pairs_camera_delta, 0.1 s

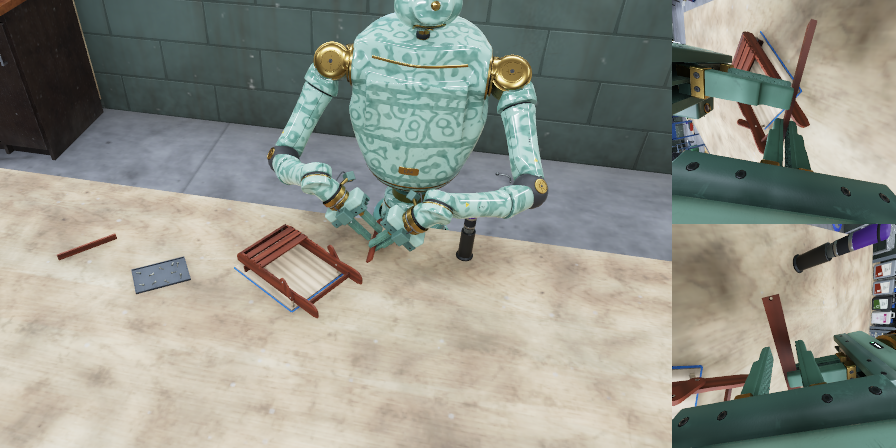R 95 20 1624, 69 64 34, 69 -44 -57, 30. L 101 53 1592, -68 44 58, 70 64 33, 5. Base. Camera 1214, 0 -76 -65

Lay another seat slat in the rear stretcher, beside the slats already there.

R: position x=+2 y=+2 z=+0 rotation rx=-0.1 ry=+0.1 rz=+0.1 | L: grip=-5 | base forward=+0 left=+0 turn_left=+0.0
